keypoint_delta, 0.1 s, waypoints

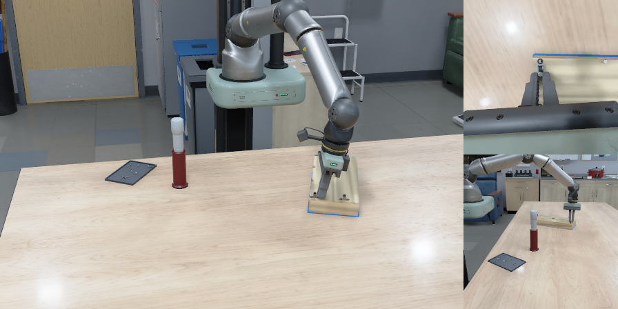R 238 715 1418, -19 98 0, 7 2 100, 6. Base. Camera 771, 0 39 92, 100 0 0

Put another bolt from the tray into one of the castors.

R501501499500500510500500499 B500501500
